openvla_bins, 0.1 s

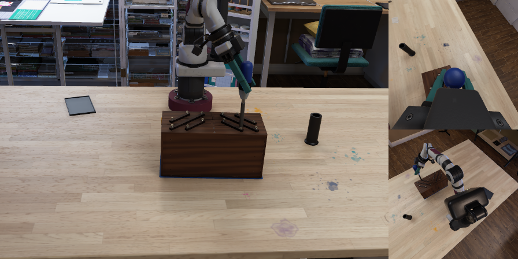R 150 -120 1305, 50 84 22, -35 43 -83, 35. Camera 808, 4 -88 -48

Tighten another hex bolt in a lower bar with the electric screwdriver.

128 129 129 128 128 128 79
